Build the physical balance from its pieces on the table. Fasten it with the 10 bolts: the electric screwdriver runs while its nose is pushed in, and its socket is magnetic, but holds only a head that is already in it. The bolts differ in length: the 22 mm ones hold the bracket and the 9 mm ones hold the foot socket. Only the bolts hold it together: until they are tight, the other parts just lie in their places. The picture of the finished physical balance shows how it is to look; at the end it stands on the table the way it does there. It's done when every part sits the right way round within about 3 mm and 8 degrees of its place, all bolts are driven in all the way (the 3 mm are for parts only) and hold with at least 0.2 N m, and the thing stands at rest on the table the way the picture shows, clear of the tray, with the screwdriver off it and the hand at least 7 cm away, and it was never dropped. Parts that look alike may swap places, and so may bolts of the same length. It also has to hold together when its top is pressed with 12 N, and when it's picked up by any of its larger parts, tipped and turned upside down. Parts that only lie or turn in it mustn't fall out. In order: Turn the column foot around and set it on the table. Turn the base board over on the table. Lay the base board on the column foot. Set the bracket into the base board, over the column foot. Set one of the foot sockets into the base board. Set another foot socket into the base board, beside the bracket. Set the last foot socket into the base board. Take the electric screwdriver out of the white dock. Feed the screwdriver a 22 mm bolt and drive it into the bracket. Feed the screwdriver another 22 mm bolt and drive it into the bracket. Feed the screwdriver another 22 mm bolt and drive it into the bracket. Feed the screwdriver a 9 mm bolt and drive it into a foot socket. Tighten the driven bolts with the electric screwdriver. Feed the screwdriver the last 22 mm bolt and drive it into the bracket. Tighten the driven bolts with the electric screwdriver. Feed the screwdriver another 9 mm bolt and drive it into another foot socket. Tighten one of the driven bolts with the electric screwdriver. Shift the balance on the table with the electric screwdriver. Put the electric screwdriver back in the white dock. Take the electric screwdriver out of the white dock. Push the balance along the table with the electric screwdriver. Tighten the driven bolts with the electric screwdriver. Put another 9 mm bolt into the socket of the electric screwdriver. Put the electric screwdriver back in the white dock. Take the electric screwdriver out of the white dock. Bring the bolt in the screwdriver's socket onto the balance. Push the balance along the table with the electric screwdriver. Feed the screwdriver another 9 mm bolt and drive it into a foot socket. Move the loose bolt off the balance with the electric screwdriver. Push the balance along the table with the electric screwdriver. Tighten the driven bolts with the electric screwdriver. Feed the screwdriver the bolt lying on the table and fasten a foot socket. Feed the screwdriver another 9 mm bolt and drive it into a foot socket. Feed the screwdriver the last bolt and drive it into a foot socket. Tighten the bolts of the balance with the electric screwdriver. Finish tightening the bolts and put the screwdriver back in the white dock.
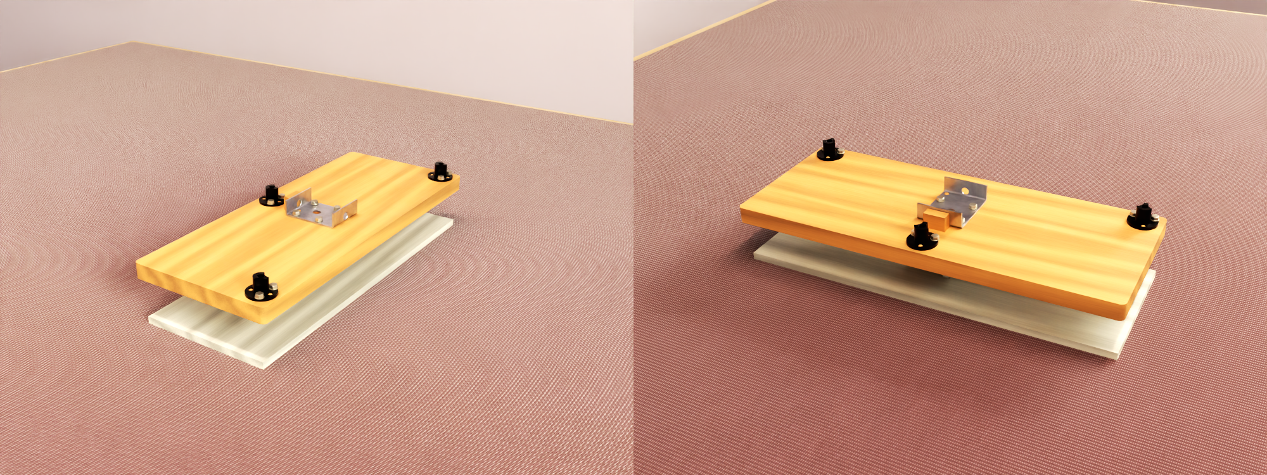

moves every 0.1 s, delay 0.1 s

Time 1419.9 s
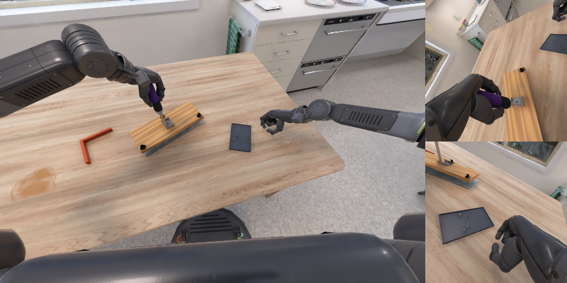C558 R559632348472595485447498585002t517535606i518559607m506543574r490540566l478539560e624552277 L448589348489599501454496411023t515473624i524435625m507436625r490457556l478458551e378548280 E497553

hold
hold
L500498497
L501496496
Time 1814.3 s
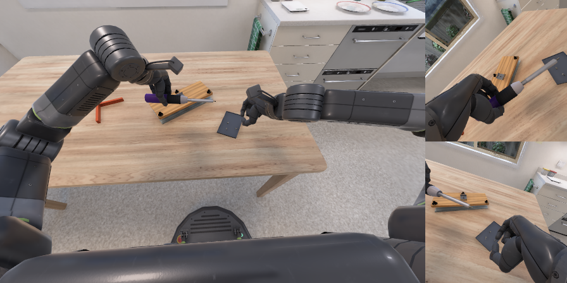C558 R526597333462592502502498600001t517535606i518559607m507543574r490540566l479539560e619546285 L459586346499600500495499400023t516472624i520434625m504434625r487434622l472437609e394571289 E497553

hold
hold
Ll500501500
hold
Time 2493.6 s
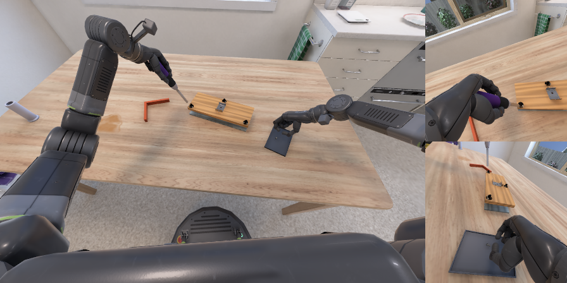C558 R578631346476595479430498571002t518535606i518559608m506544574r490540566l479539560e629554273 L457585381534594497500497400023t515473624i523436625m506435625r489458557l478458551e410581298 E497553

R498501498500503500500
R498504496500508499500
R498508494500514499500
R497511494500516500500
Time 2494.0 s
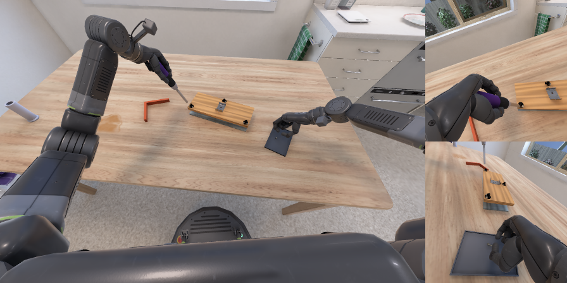C558 R578633345475595480435499576002t518535606i518559608m506544574r490540566l479539560e629554272 L457585381534594497500497400023t515473624i523436625m506435625r489458557l478458551e410581298 E497553

R497512494501515500500
R497511495501511500500
R498507497
R498504499500502500500
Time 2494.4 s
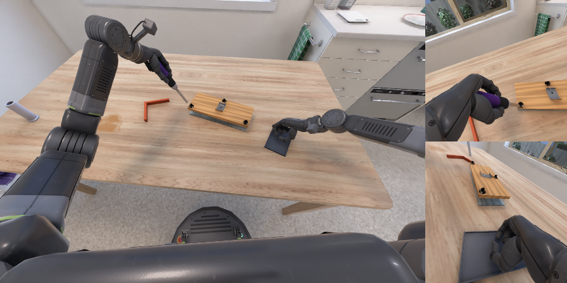C558 R577638344472595486450498587002t518535606i518559608m506544574r490540566l479539560e631554269 L457585381534594497500497400023t515473624i523436625m506435625r489458557l478458551e410581298 E497553

R499501499
L499498499
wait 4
R499499499
R499500499
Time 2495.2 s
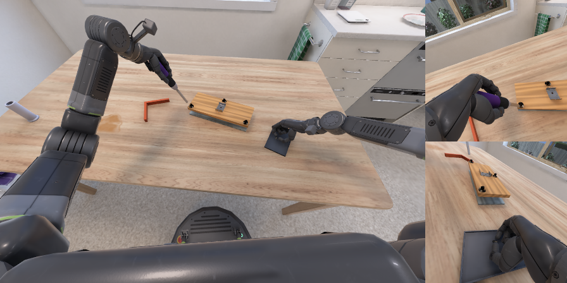C558 R577639344472595486451498587002t518535606i518559608m506544574r490540566l479539560e631555269 L457585381534594497500497400023t515473624i523436625m506435625r489458557l478458551e411581298 E497553

R499501499 Li499513496
R499501499
R499501499
R500501499
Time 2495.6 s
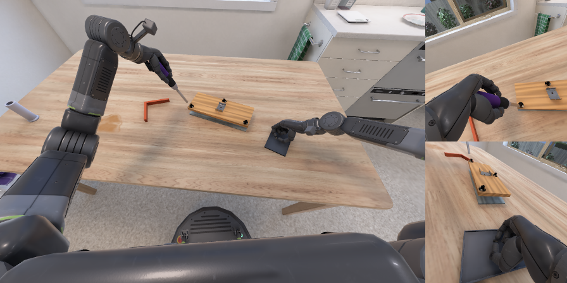C558 R577640344472595486451498587002t518535606i518559608m506544574r490540566l479539560e631555269 L457585381534594497500497400023t515473624i524436625m506435625r489457557l478458551e411581298 E497553

hold
R500500499
hold
R500500499
Lt501476492
R499500499
R499499499
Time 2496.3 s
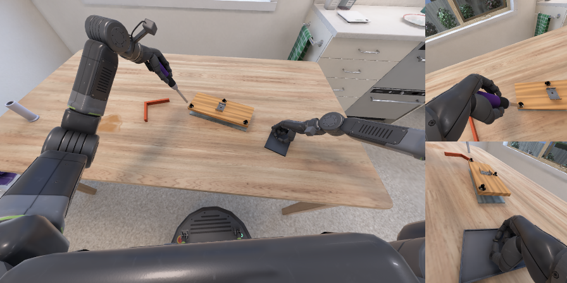C558 R577640344472595486451498587001t518535606i518559608m506544574r490540566l479539560e631555270 L457585381534594497500497400023t515473624i524436625m506435625r489457557l478458551e411581298 E497553

Rt499500501
hold
hold
Rt499499501
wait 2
R499501499
R499502499t499503500i500496500
Rt500504500i501495500
Ri501495500
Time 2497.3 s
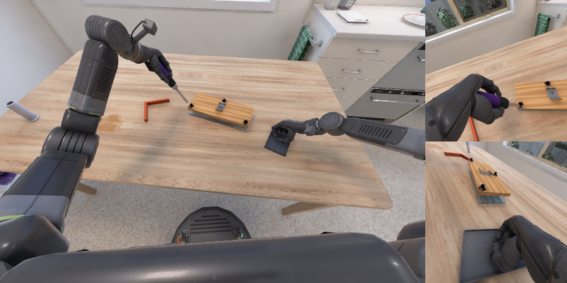C558 R577640344472595486451498587000t518536606i518557608m506544574r490540566l479539560e631555270 L457585381534594497500497400023t515473624i524436625m506435625r489457557l478458551e411581298 E497553

Ri501495500
Rt500498501i499500500
Rt500499500i500498499r500500499l500500499
Rt500501499i500497498m500500497r500500497l500500498
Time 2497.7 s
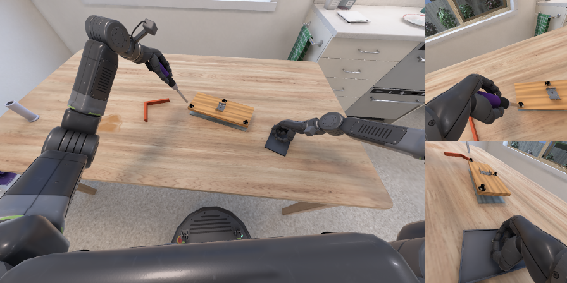C558 R577640344472595486451498587000t518539605i519553607m506544574r490540566l479539560e631555270 L457585381534594497500497400023t515473624i524436625m506435625r489457557l478458551e411581298 E497553

Rl500500497
R499500498m500500497r500500497
R499497498m500500497r500500497l501500497
R499494499i500498500m500500497l501501498
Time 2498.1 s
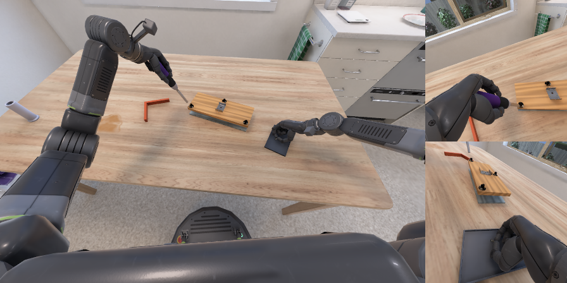C558 R577640344472595486451498587000t518539605i519552607m506544570r490540562l479539557e630555270 L457585381534594497500497400023t515473624i524436625m506435625r489457557l478458551e411581298 E497553

R499491499m500500497r500501498l500501498
R499490499t500502499
R499492499i501498499m500500498r500501499l500501499
R500494500r500501499
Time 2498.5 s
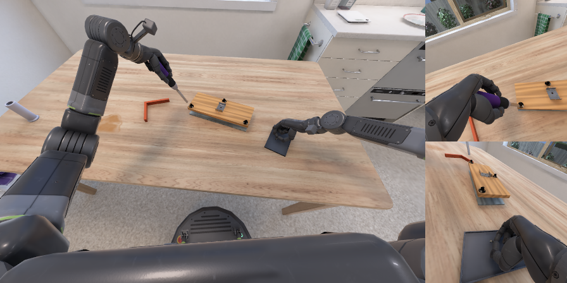C558 R577638344472595486451498587000t518539605i519551608m506544567r490541560l479540554e631554269 L457585381534594497500497400023t515473624i524436625m506435625r489457557l478458551e410581298 E497553

Rt500502500i500498499r500501499
Ri500498499 Lt502476492i498513495
hold
Rt500502499
hold
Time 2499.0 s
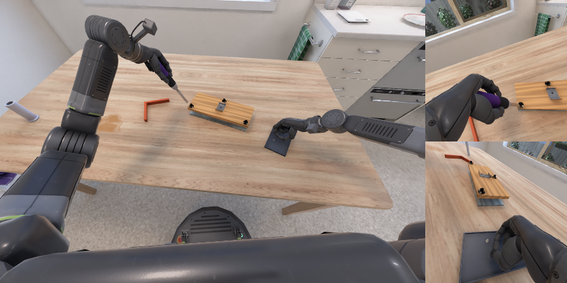C558 R577637344472595486451498587000t518539606i520551607m506544566r490542559l479541554e631554269 L457585381534594497500497400023t515473624i524436625m506435625r489457557l478458551e410581298 E497553

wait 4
R499497499500499500500m500500501
R500494500500498500500t500501500i500501500m500500502r500500502l500500502
R500490500500497500500t500498501i499505501r500500504l500500503
R501487501500496500500t500497501i499506500m500498505l500500503
R501486501500495500500t500496501i499506500r500500503
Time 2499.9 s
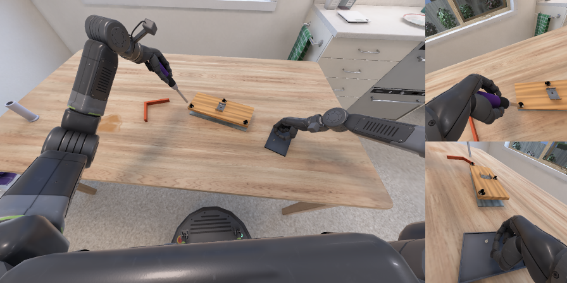C558 R577635344472595485449498586000t518539606i519553608m506544568r490541561l479541556e631554268 L457585381534594497500497400023t515473624i524436625m506435625r489457557l478458551e411581298 E497553

R502487501501495500500m500499504l500500502
R501491499r500500502
R500495499500499500500m500501502r500499501l500499501
Rr500499502l500499501
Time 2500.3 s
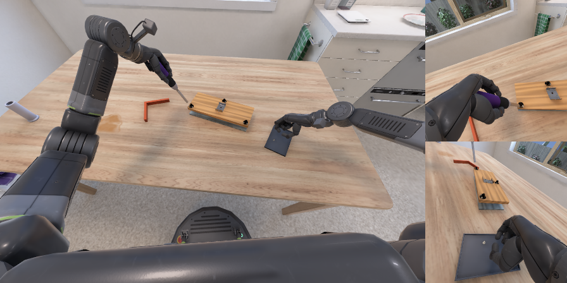C558 R578631345473595484444498583000t518535607i518559608m506542573r490541565l478540558e631553268 L457585381534594497500497400023t515473624i524436625m506435625r489457557l478458551e411581298 E497553

Rm500501501r500499501
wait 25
Li497514496
hold
hold
Li498514495
hold
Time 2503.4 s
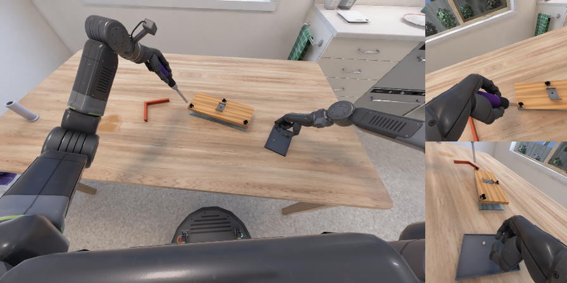C558 R578631345473595484444498583001t518535607i518559608m506543574r490540566l478539559e631553268 L457585381534594497500497400023t515474624i523436625m506435625r489457557l478458551e410581298 E497553

R501498500501500499500
R503497502502500498500
R507494507503500495500
R511492511504500492500 Lt501476492
R514491515506500490500
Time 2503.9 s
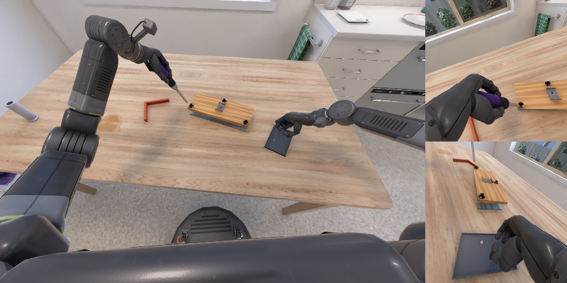C558 R580630346476596486444498583001t518535607i518559608m506543574r490540566l478539559e631553268 L457585381534594497500497400023t515474624i523436625m506435625r489458557l478458551e410581298 E497553

R517491517507500488500
R517491517507500488500 Li499513496
R515491515507500489500
R511492511506500492500
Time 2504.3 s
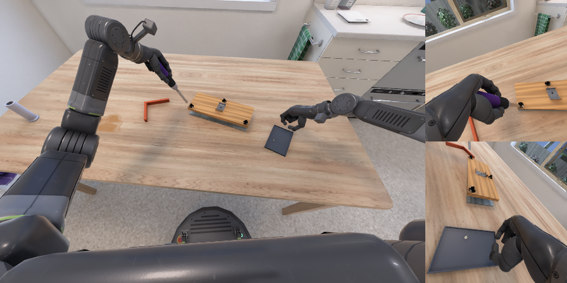C558 R587627353491599494443500582001t518535607i518559608m506543574r490540566l478539559e631551269 L457585381534594497500497400023t515474624i523436625m506435625r489458557l478458551e410581298 E497553

R508494507504500495500 Li498513495
R504496504502500497500
hold
hold
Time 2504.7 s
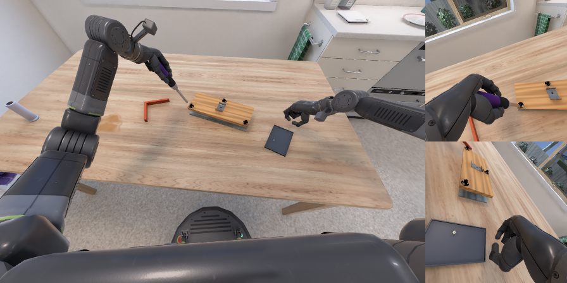C558 R591626357499600500443499582001t518535607i518559608m506543574r490540566l478539559e631550270 L457585381534594497500497400023t515474624i523436625m506435625r489457557l478458551e411581298 E497553

hold
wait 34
R499498499500499500500
R498498498499496500500
R496499497498492500500
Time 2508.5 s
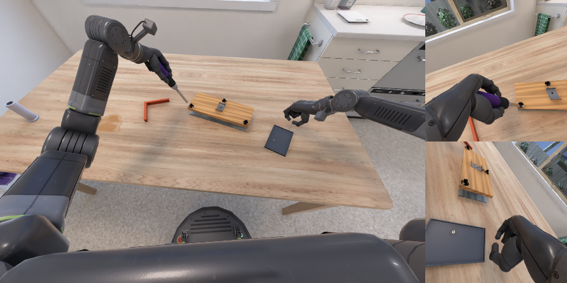C558 R591625357499600500442500582001t518535607i518559608m506543574r490540566l478539559e631550270 L457585381534594497500497400023t515474624i523436625m506435625r489457557l478458551e410581298 E497553

R493500496498487499500e496499509
R491501494497482499500
R489501492495476499500
R487502490494472499500
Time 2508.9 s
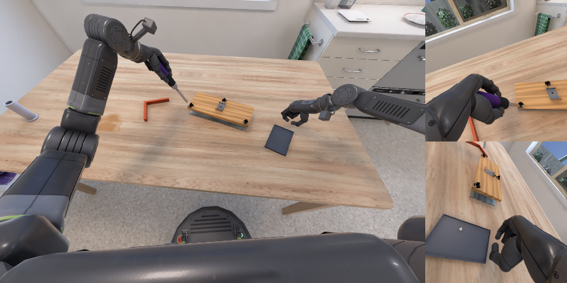C558 R588626355501600496427503568001t518535607i518559608m506543574r490540566l478539559e629549272 L457584381534594497500497400023t515474624i523436625m506435625r489457557l478458551e410581298 E497553

R486502490494471499500
R486502489494470499500
R485502489494470500500
R485502490493469500500e480503527
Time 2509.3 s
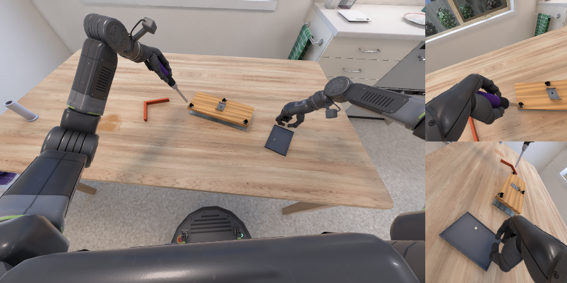C558 R583627351505599489406508533001t518535607i518559608m506543574r490540566l478539559e625552280 L457584381534594497500497400023t515474624i523436625m506435625r489457557l478458551e410581298 E497553

R485502490493470501500
R485502490492470501500
R486503490492470502500
R486502490492471502500
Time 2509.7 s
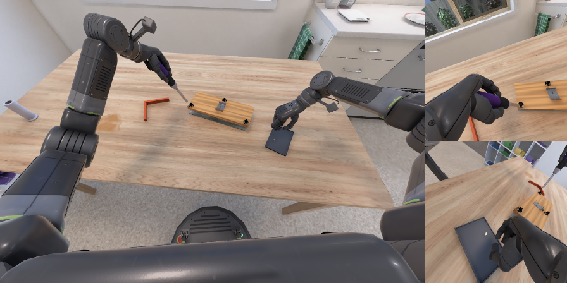C558 R577628347510598481401507485001t518535607i518559608m506543574r490540566l478539559e615555293 L457584381534594497500497400023t515474624i523436625m506435625r489457557l478458551e411581298 E497553

R485503490491471503500e469507526
R486502491492473502500
R488502493493478502500
R491501494495483501500
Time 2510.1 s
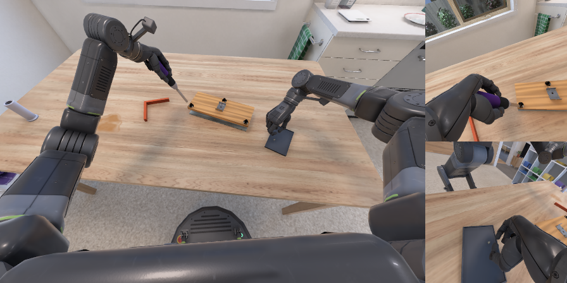C558 R572630344514596476412501453001t518535607i518559608m506543574r490540566l478539559e606557300 L457584381534594497500497400023t515474624i523436625m506435625r489457557l478458551e411581298 E497553

R494501495497488501500
R496499496498493500500
hold
hold
